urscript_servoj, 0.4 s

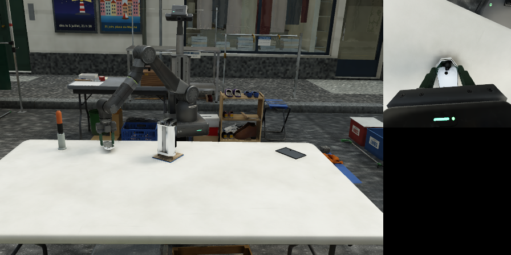R joints 61 57 75 0 48 108, 276 -532 796, 0 1 -100, -19 98 1, 54. Torso joints 445. Base. Camera 2241 -548 1518, -92 25 -31, 25 97 2
servoj([1.0726, 1.0031, 1.3019, 0.0007, 0.8371, 1.8763])
rq_move(129)
set_torso([0.445])
set_base([0.000, 0.000, 0.0000])

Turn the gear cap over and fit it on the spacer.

servoj([1.0500, 0.9323, 1.3225, -0.0011, 0.8892, 1.6575])
rq_move(152)
